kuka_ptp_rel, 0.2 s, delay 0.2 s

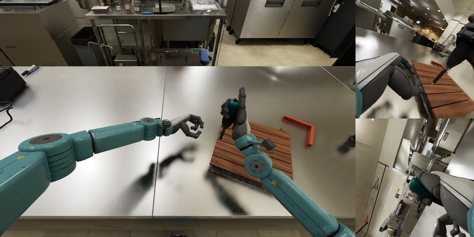R joints 11 32 -30 110 -110 -17 -118, 515 -128 269, 41 82 41, 89 -45 0, 0, tips 66 96 78, 20 29 80, 5 25 66. L joints 65 16 -91 63 -11 18 146, 525 -102 96, -32 -87 -37, -94 35 0, 7, tips 18 -31 106, 18 -64 108, 7 -43 74. Torso joints 297. Base. Head 0 48. Camera 151 0 590, 67 0 -74, 0 -100 0

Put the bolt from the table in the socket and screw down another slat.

R: PTP_REL {A1 0.03, A2 0.36, A3 -0.34, A4 -0.65, A5 -0.54, A6 -0.91, A7 0.77}
L: PTP_REL {A1 0.01, A2 -0.07, A3 -0.02, A4 -0.10, A5 0.01, A6 0.02, A7 0.01}
L: GRIP(7.1)
